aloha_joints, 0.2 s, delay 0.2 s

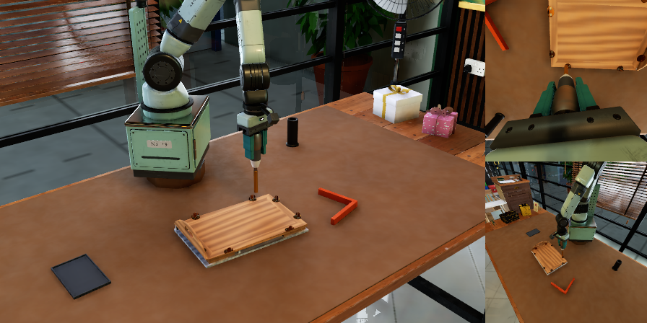R joints -11 31 -44 136 -133 -29 -34, 292 -174 184, 0 0 -100, -62 -79 0, 37. Camera 485 -1601 875, -14 88 -45, 99 15 -2
[-0.194, 0.539, -0.760, 2.380, -2.313, -0.503, -0.591, 0.40]

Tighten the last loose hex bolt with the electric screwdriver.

[-0.123, 0.571, -0.843, 2.216, -2.421, -0.658, -0.580, 0.29]
